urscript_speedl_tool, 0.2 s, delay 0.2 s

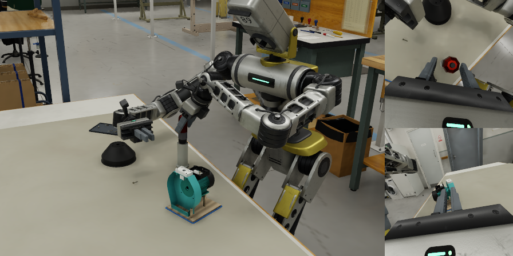R -137 551 1264, 54 -3 -84, -84 0 -54, 10. L -26 568 1402, -43 87 26, 53 1 85, 56. Base. Camera 724, 0 38 93, 100 -1 0

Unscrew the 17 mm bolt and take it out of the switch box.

speedl(in_tool([0.000, 0.000, 0.000, 0.00, 0.00, 0.00]), a=5) # right
rq_move(231) # right
speedl(in_tool([0.000, -0.001, -0.057, 0.00, 0.00, 0.00]), a=5) # left
rq_move(125) # left
set_base([0.000, 0.000, 0.00])
